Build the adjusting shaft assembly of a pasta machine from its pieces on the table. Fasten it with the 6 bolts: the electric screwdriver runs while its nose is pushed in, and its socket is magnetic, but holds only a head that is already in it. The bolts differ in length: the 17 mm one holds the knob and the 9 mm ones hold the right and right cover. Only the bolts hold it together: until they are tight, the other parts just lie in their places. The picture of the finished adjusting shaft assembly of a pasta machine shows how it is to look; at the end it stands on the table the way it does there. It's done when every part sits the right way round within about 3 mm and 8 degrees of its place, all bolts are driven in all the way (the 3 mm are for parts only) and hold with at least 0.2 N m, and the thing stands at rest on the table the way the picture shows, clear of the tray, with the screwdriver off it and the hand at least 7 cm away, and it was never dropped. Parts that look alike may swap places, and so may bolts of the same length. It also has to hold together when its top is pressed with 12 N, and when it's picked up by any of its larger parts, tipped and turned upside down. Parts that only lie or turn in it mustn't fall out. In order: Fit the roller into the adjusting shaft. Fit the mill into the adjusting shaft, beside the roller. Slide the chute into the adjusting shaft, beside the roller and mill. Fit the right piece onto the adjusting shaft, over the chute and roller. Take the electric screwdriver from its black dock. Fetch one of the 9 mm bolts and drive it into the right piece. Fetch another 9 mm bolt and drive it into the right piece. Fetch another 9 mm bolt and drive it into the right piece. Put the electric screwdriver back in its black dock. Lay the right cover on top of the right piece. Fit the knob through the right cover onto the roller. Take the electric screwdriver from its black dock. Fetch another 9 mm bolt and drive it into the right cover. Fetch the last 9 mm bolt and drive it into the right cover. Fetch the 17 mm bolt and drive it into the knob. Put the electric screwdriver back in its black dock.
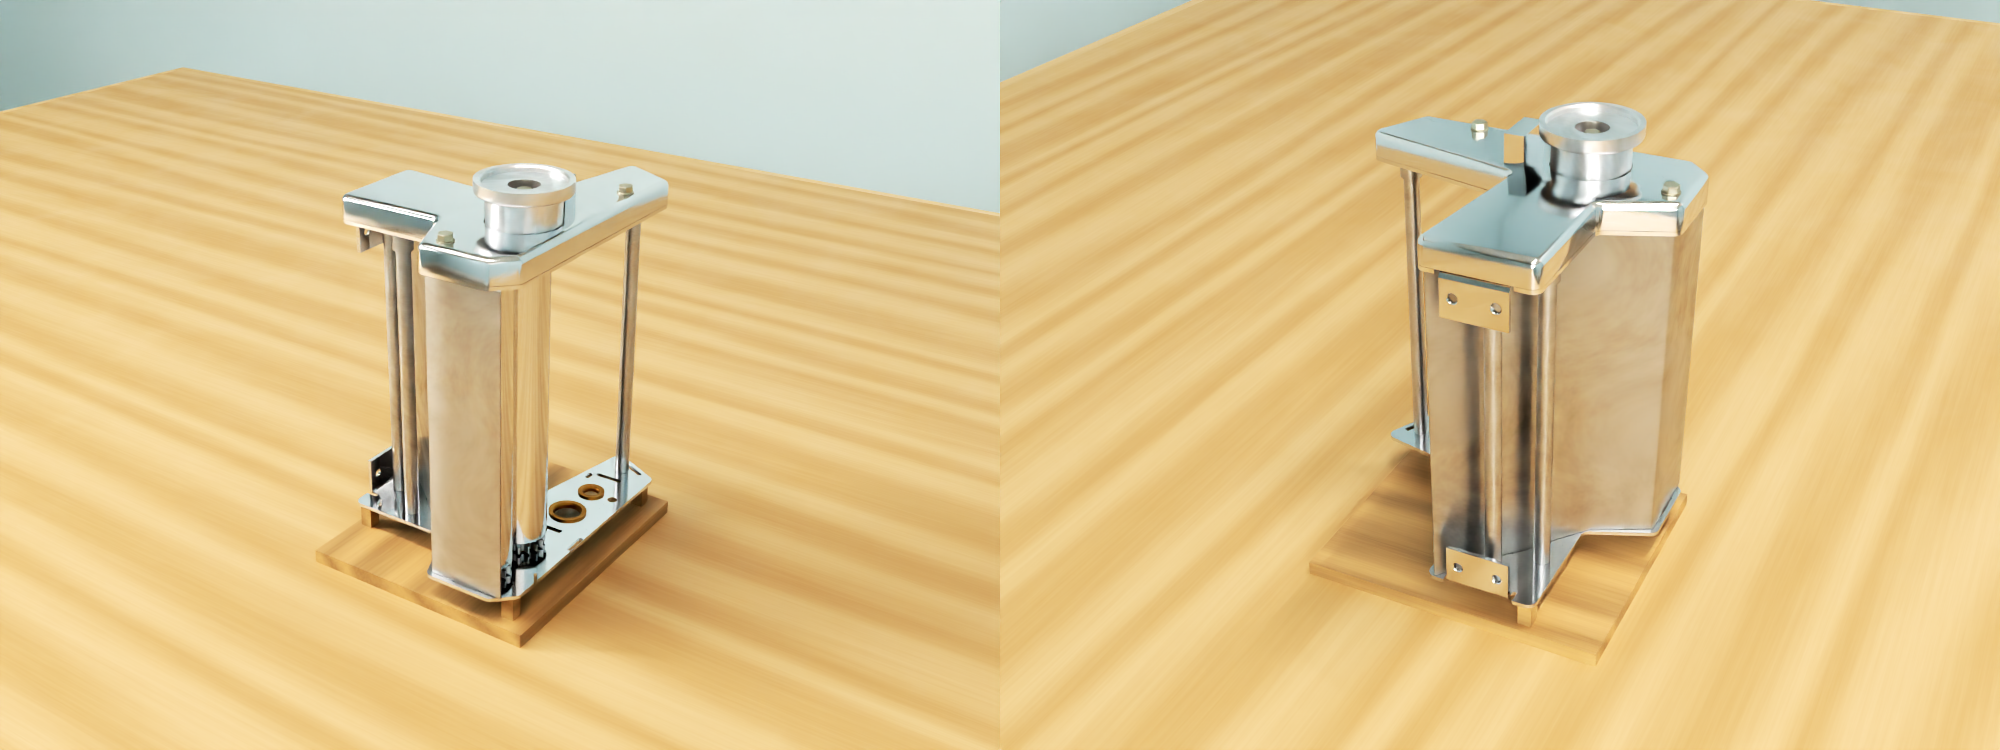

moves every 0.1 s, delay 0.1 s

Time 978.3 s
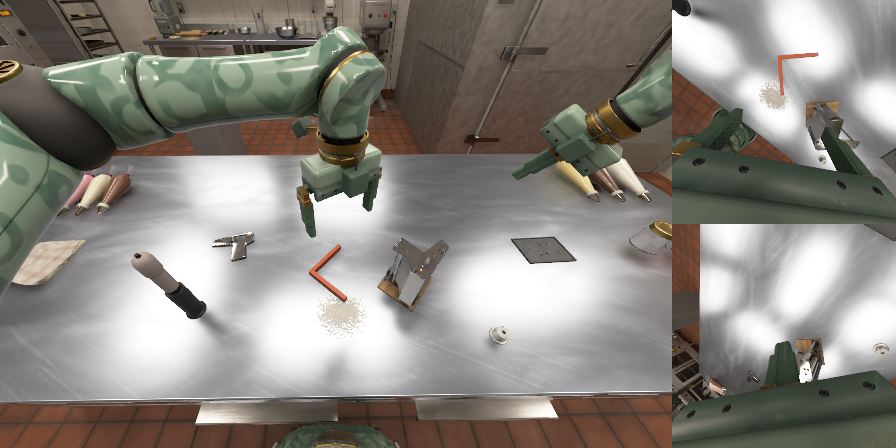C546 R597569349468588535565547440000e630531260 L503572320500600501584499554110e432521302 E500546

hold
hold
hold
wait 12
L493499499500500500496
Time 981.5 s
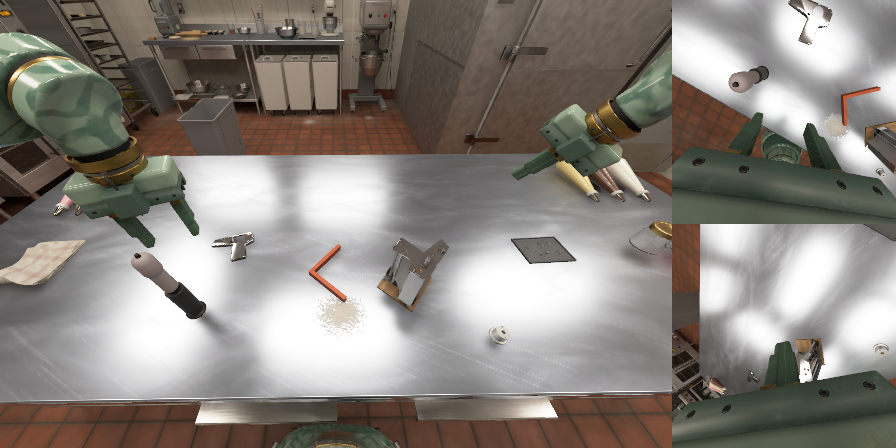C546 R597569349467588535565547440000e630531260 L432572310501600500593499538057e372525264 E500546

L458499494500503500500
L472499495499502501500
L487499498
hold
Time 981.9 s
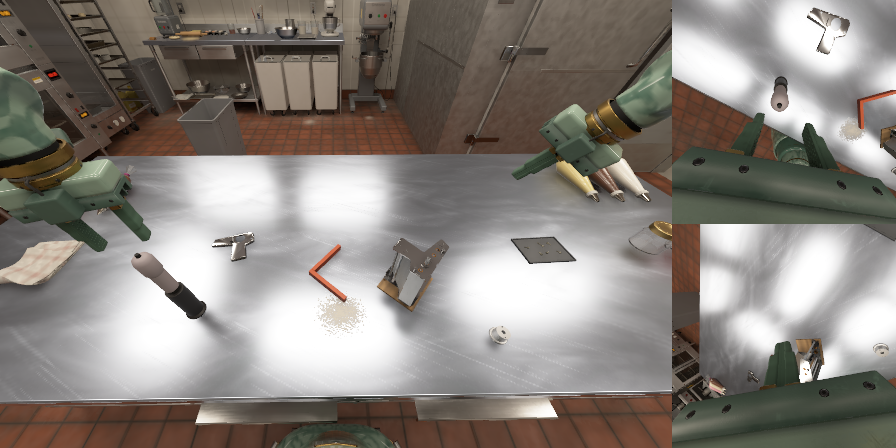C546 R597569349468588535565547440000e630531260 L413572308502600500594498533053e366529252 E500546

hold
hold
hold
hold
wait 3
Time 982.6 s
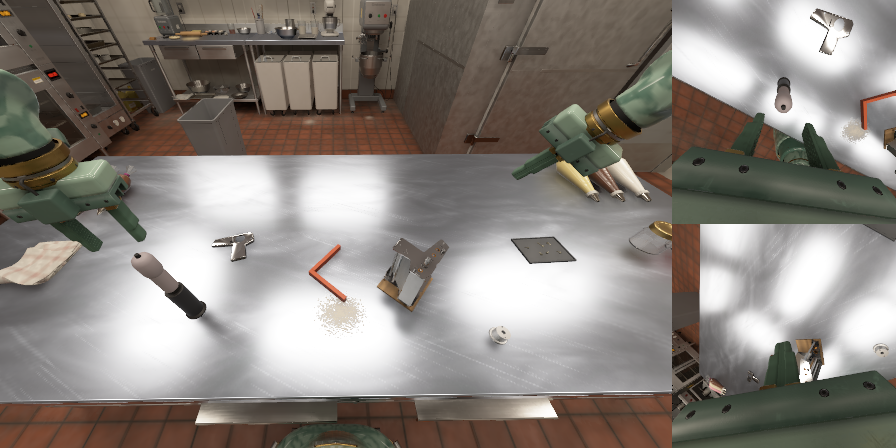C546 R597569349468588535565547440000e630531260 L411572307501600499595500533053e366529251 E500546

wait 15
L499509501
L497520502
L496527503
L496529503
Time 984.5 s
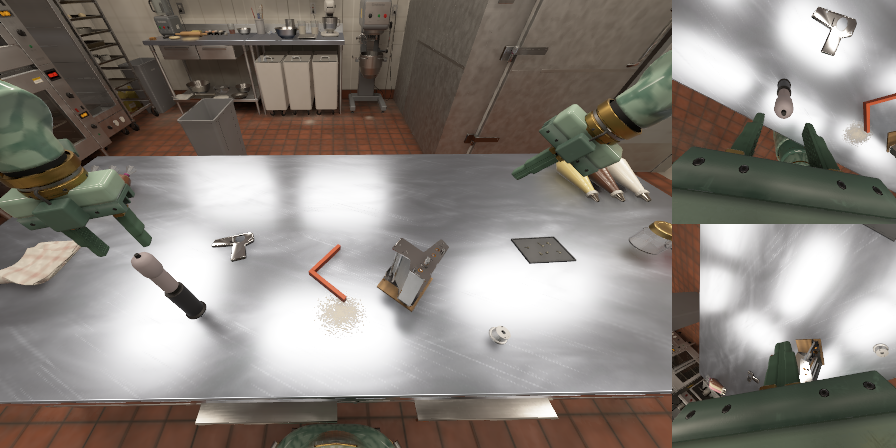C546 R597569349468588535565547440000e630531260 L410578308500600499595500533053e366530251 E500546

L498528502
L499526500
L499525500
L500525500
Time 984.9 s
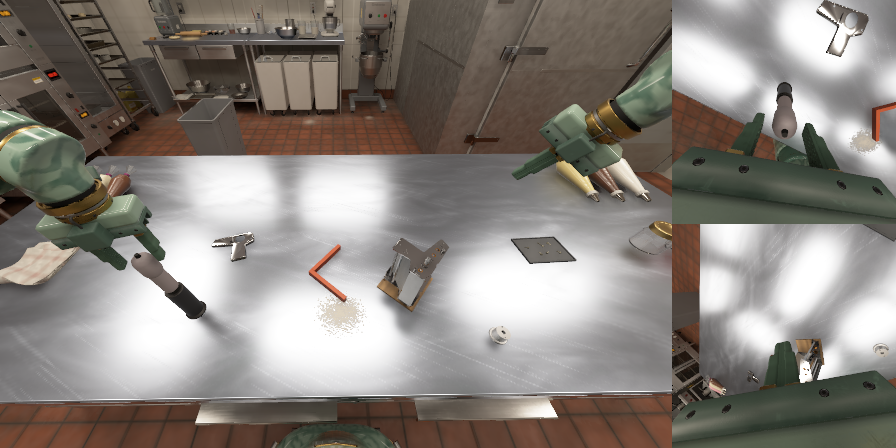C546 R597569349468588535565547440000e630531260 L410589309500600499595500533053e365534251 E500546

L500524500501499500500
L501523500
L501515500
L500506500
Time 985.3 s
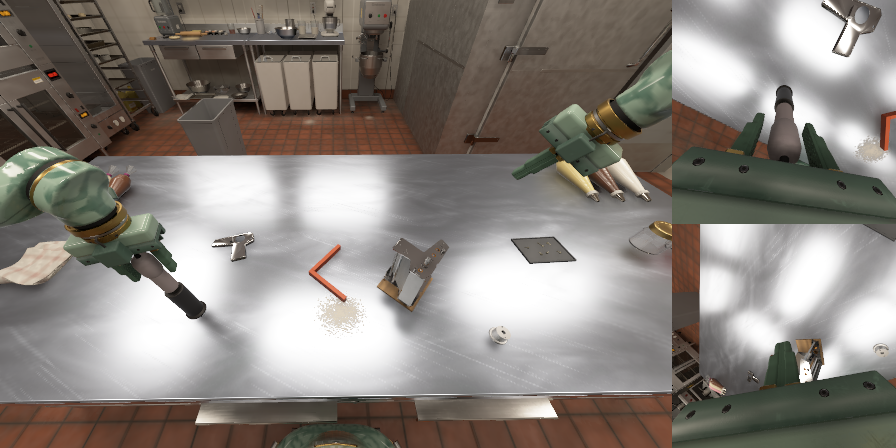C546 R597569349468588535565547440000e630531260 L410599309500600500594500533053e365536252 E500546

hold
L500499499500500500460
L500499499500500500460
L500499499500500500460
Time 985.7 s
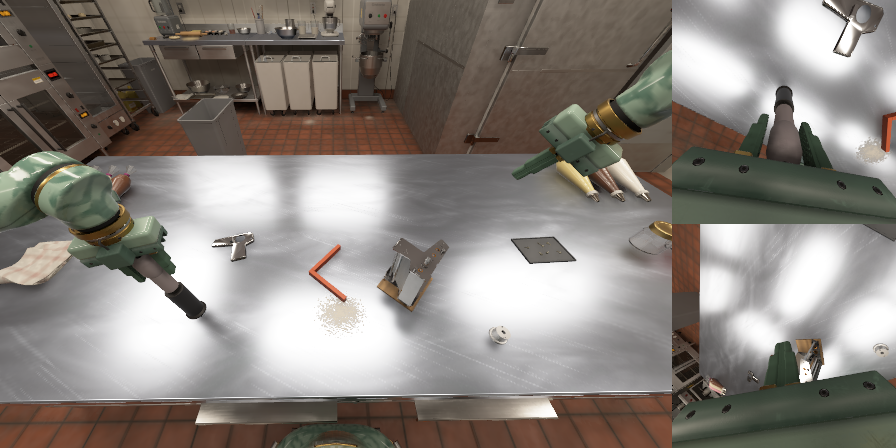C546 R597569349468588535565547440000e630531260 L410600309500600500594500533042e365537252 E500546

L500500499500500500490
L500500499500500500490
L500500499500500500490
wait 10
L500497500
L500487500
L500475500e500490500
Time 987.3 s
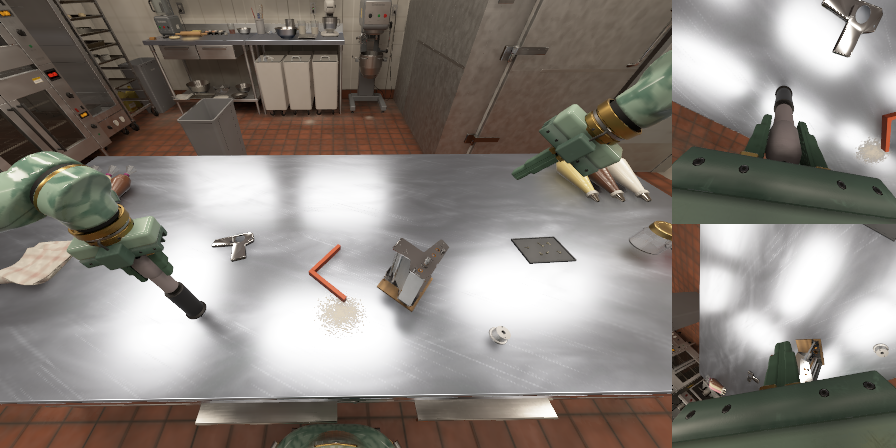C546 R597569349468588535565547440000e630531260 L410600309501600500594499533034e365537251 E500546

L501466499
L501463499
L500462499
L499462500
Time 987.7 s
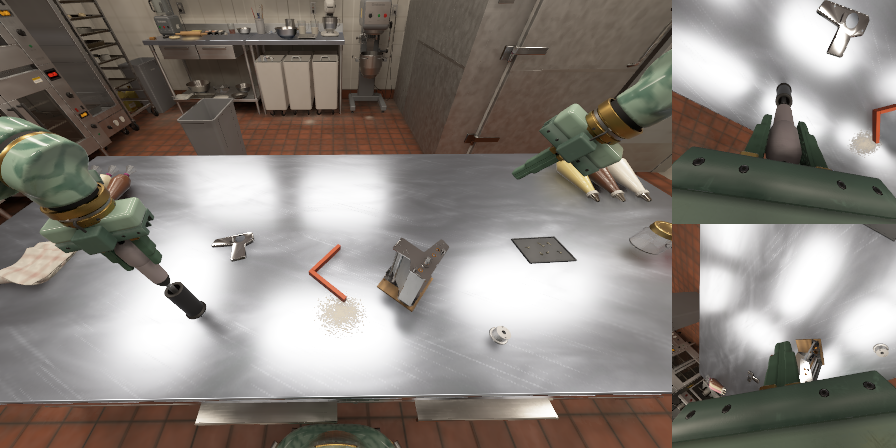C546 R597568349468588535565547440000e630530260 L410590309501600500594500533034e365533251 E500546

L500462500
L502462500
L502464500
L501470500
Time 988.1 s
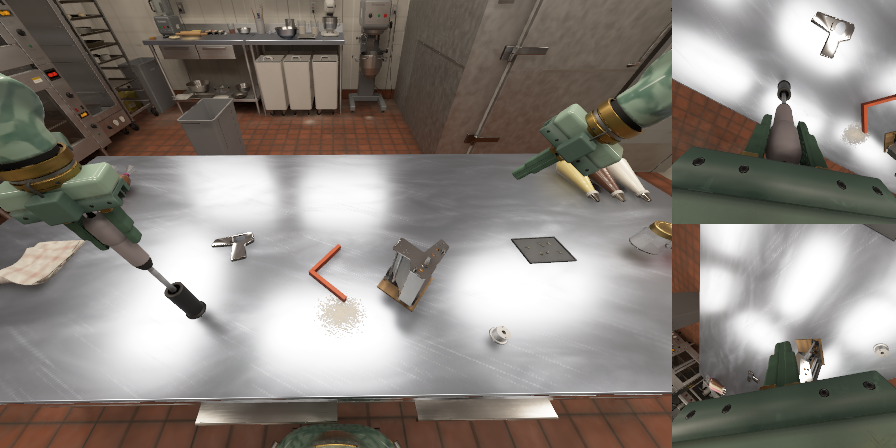C546 R597568349468588535565547440000e630530260 L410574309501600500594499533034e366529252 E500546

L500483500
L500494499
hold
hold
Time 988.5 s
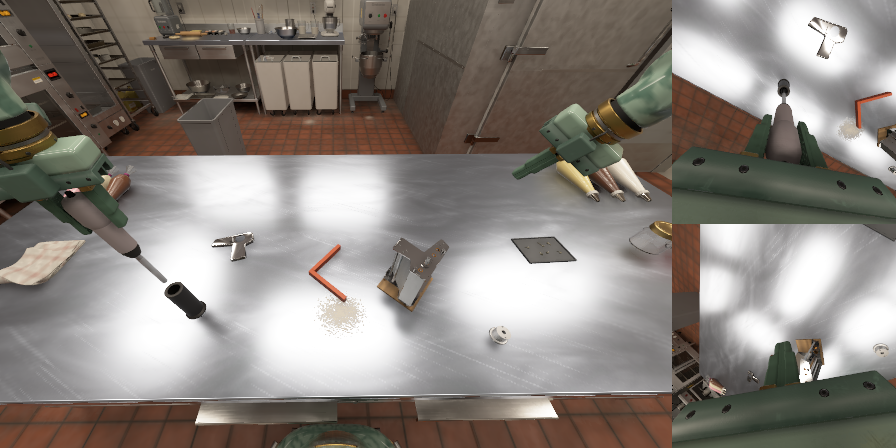C546 R597568349468588535565547440000e630530260 L410564309501600500594500533034e367526252 E500546

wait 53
B500498500
B500492500
L501498500 B500484500
B500476500
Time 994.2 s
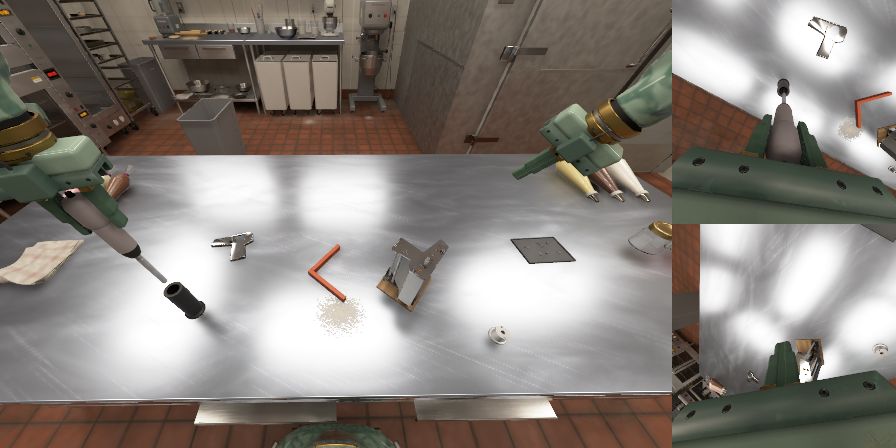C546 R597568349468588535565547440000e631530260 L410565309501600500594499533034e367526252 E500546

B500469500
B501463501
B501457501
B501451501
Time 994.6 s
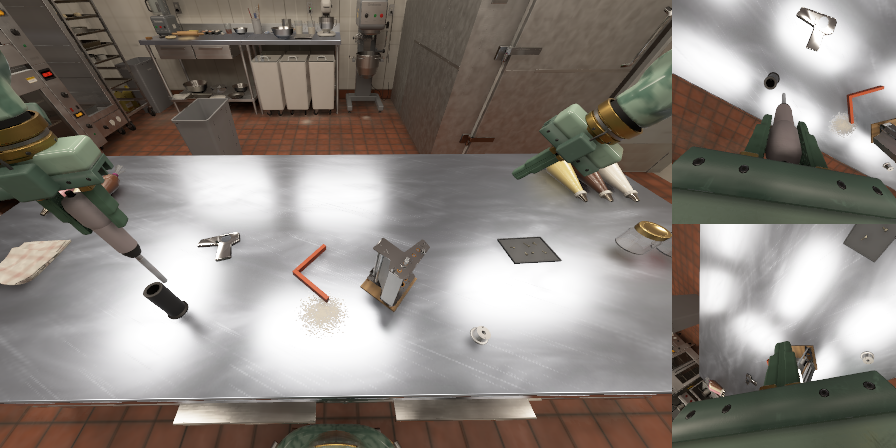C546 R597568349468588535565547440000e630530260 L410564309501600500594499533034e367526253 E500546

B500446500
B500443500
B501440500
B501439501
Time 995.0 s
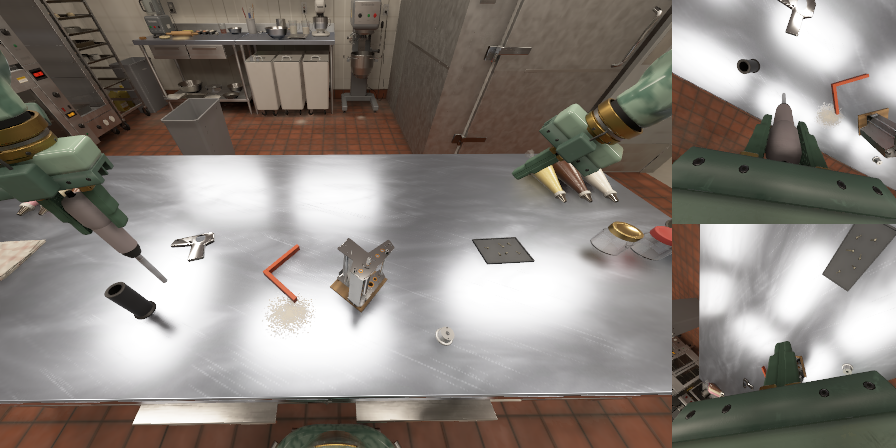C546 R597568349468588535565547440000e633530260 L410564309501600500594499533034e370526252 E500546

B501438501
B501439501
B500441500
B500443500
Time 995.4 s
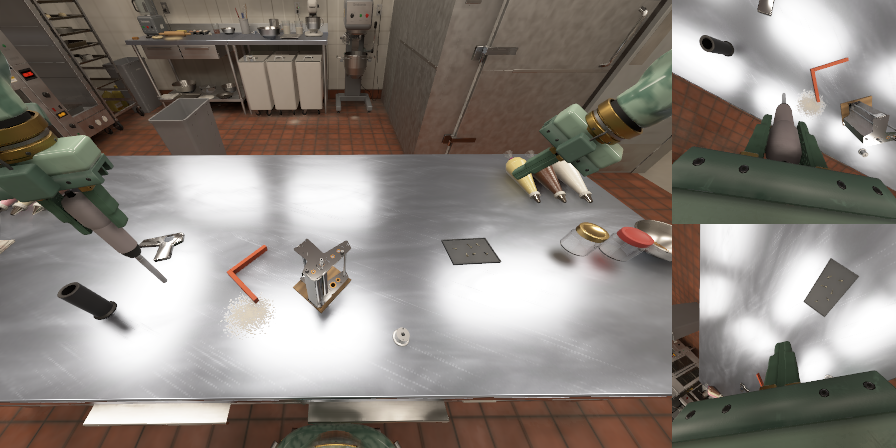C546 R597568349468588535565547440000e633530260 L410564309500600500594500533034e370526252 E500546

B501447501
B501451501
B500456500
B500462500
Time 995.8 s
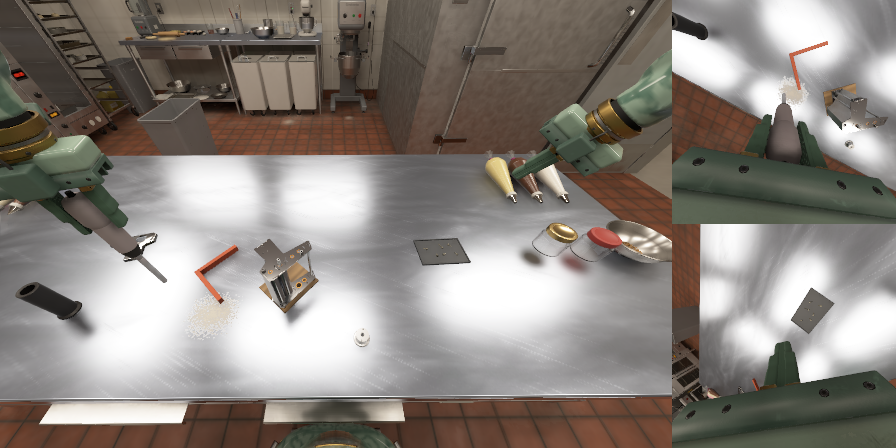C546 R597569349467588535565547440000e630530259 L410564309500600500594500533034e366526252 E500546

B500469500
B501476500
B501483500
B500491500
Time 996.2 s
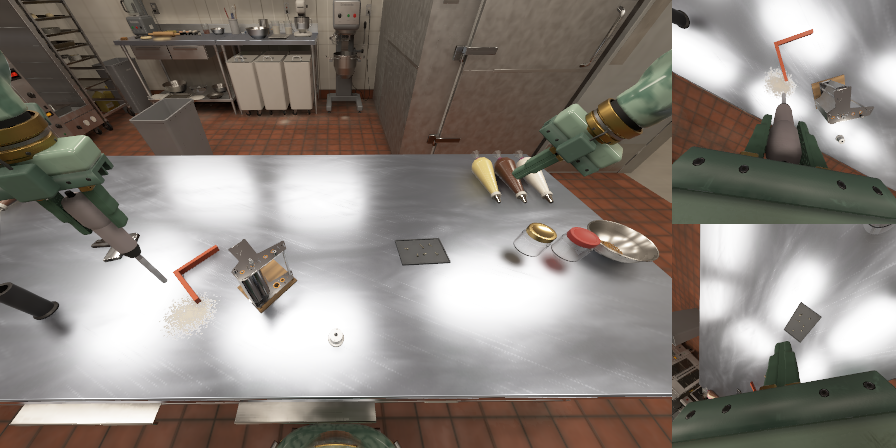C546 R597569349467588535565548440000e630530260 L410564309500600500594500533034e366526253 E500546

hold
hold
hold
hold
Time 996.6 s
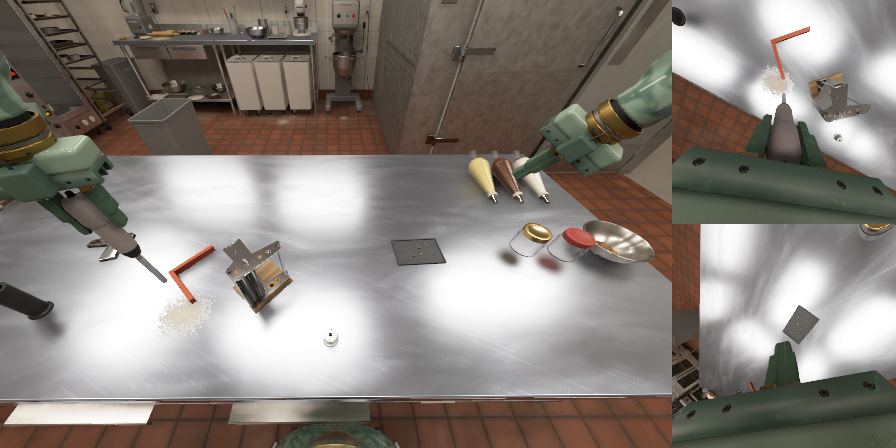C546 R597568349468588535565547440000e630530260 L410564309500600500594500533034e367526253 E500546

hold
hold
hold
hold
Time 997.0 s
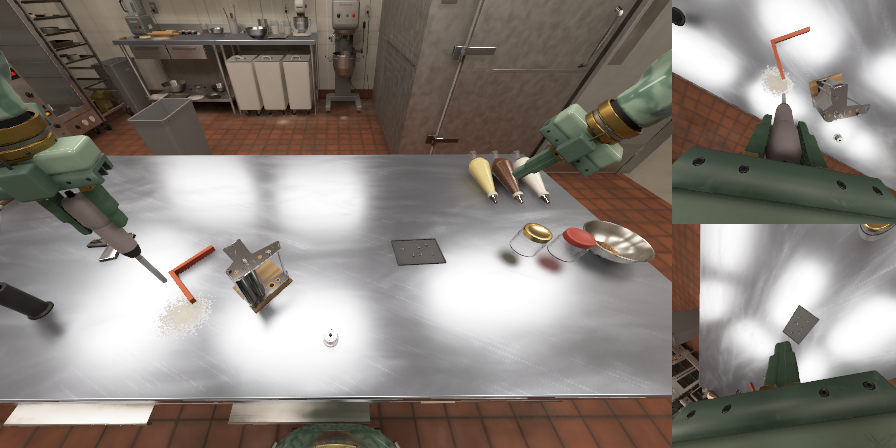C546 R597568349468588535565547440000e630530260 L410564309500600500594500533034e367526253 E500546

hold
hold
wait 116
R500502499499501500500
R498507499497505501500
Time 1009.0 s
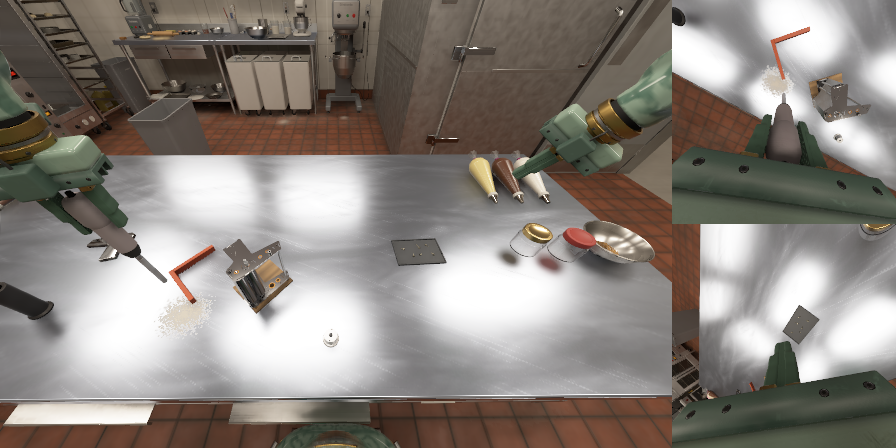C546 R597568349468588535565547440000e630530260 L410564309501600500594500533034e367526253 E500546

R496513500495509502500
R494518501493513502500
R493521501492515502500
R493522501492516502500
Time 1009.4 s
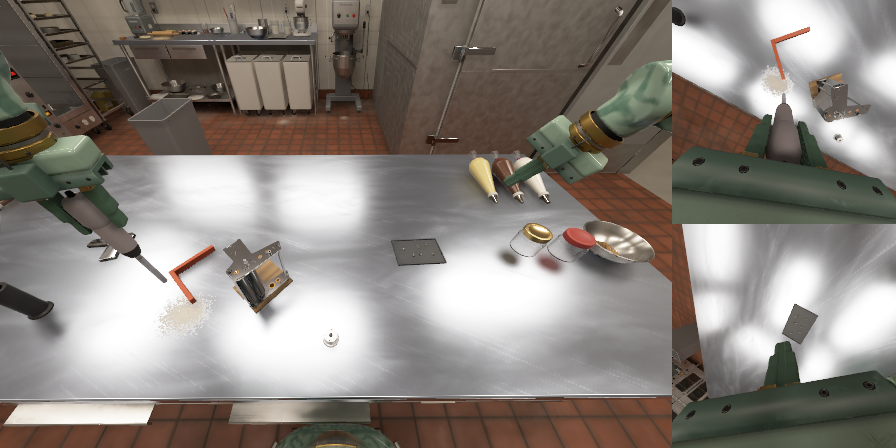C546 R595575349470590532553543427000e629532261 L410564309500600500594500533034e367526253 E500546

R493522500492516502514
R492522501492517502506
R492522501492517501500
R493522501492517501500
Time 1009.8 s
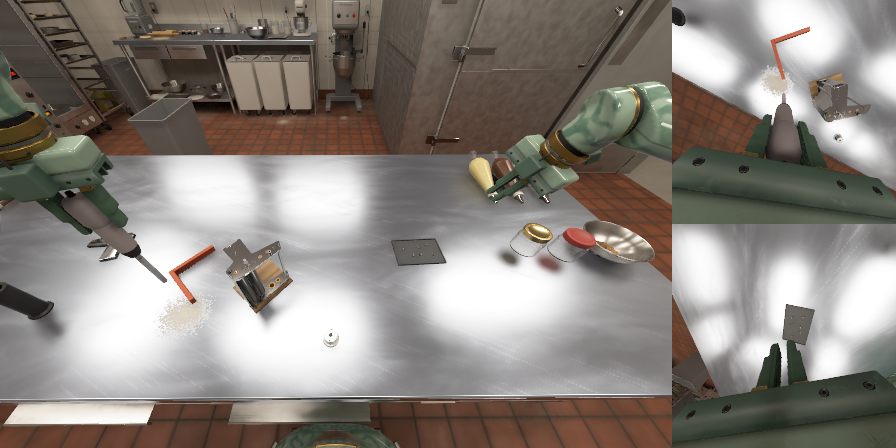C546 R592585350475593528532535412002e627534265 L410564309500600500594500533034e367526253 E500546

R493521501493517501505
R493520502493516501500
R493521501493517501500
R493521501493517500500
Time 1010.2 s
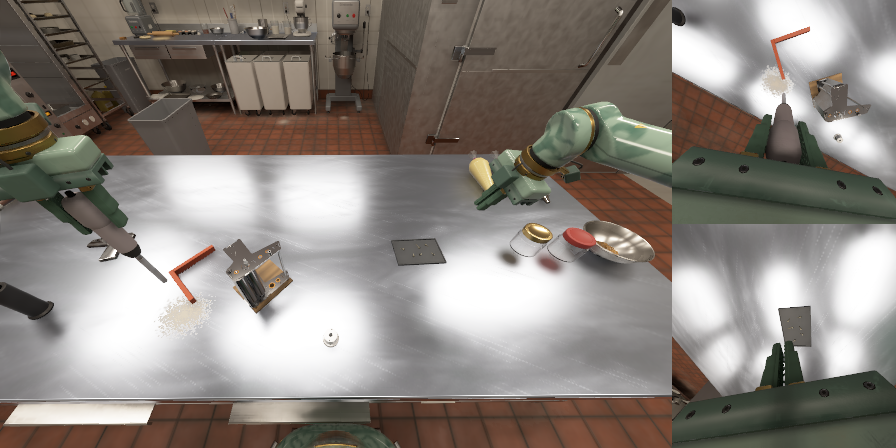C546 R589593350479595523512526404004e625536269 L410564309500600500594500533034e367526253 E500546

R493521501493517500500
R493521501494517500500
R493522501494517500504
R493521501494517500500
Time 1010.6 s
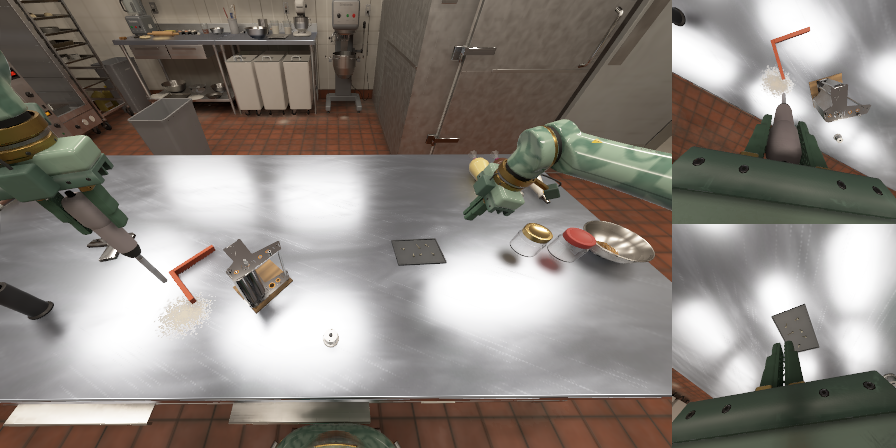C546 R586603351484597518484515402004e621539274 L410564309500600500594500533034e367526253 E500546

R493520501494518499500
R493520502495518499500e489505512
R493521502495517499500
R493521501495517499500
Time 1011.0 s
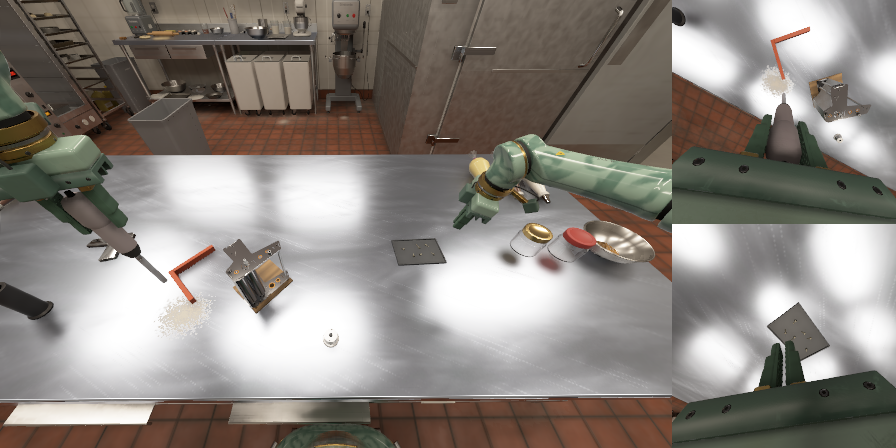C546 R583611352489598513462508408006e617542279 L410564309500600500594500533034e367526253 E500546

R492522500495518499500
R492522500496518498500
R493521501496517498503
R494521500496517498500
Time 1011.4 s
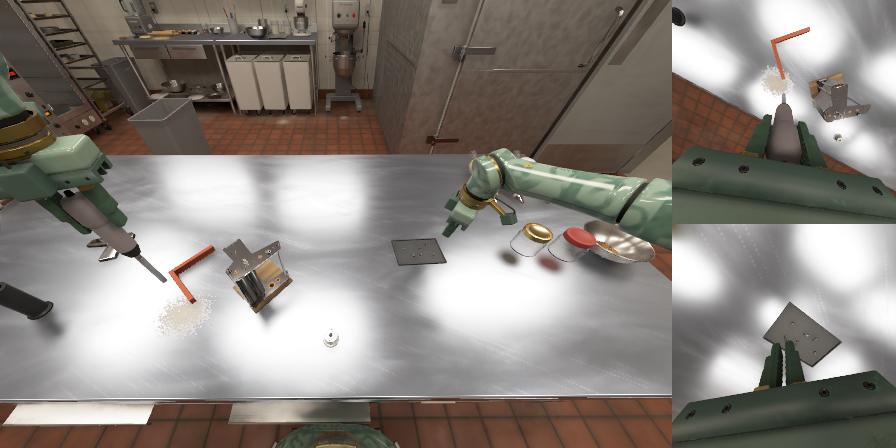C546 R580620352493599508439502420006e611546284 L410564309500600500594500533034e367526253 E500546

R494522500496518498500
R494521500496518497500
R494519501497516497500
R495516501498514498500
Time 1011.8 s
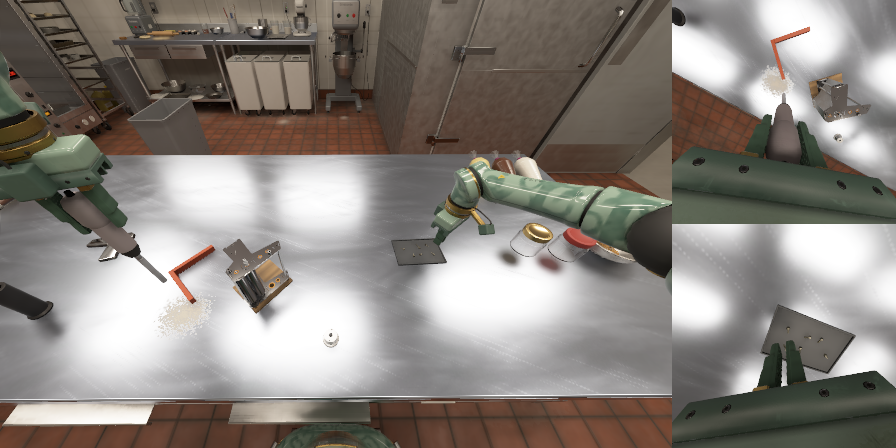C546 R577631353499600502419500441008e605551288 L410564309500600500594500533034e367526252 E500546

R497512500498510498500
R498505500
hold
hold
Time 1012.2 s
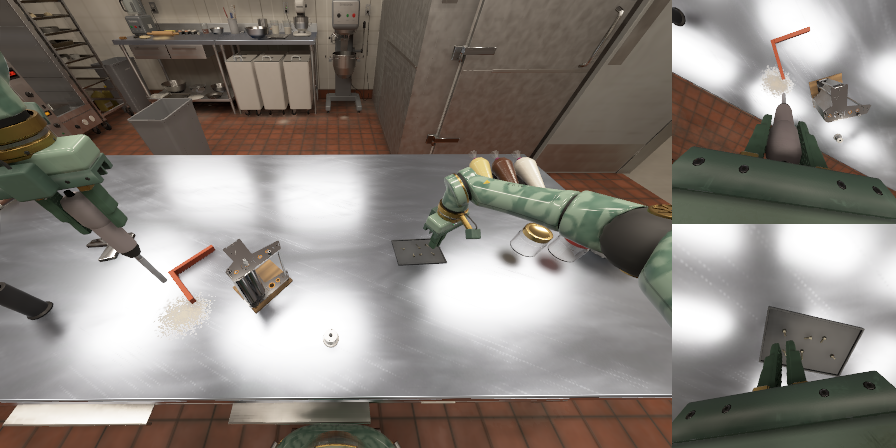C546 R576635353501600500413501451008e601554290 L410564309500600500594500533034e367526252 E500546

hold
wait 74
R500504499
R499514497500500501500
R499519496
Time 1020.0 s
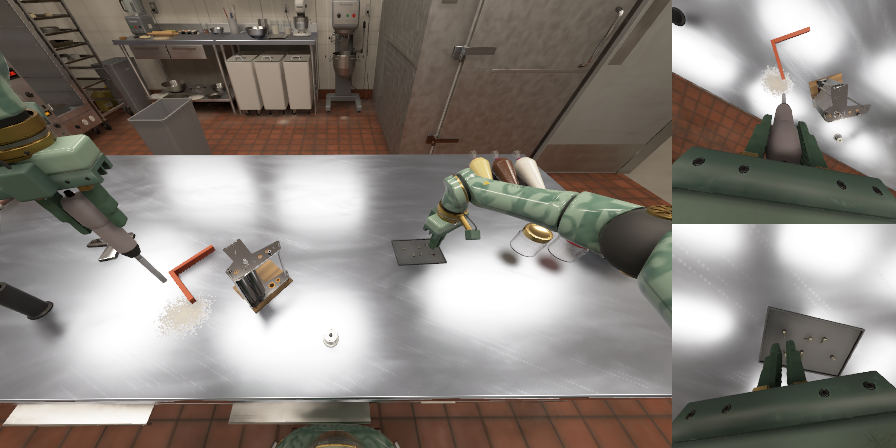C546 R576636353501600500413501451008e600554290 L410564309501600500594500533034e367526253 E500546

R500515497
R500508499
R500502500500500500500
hold
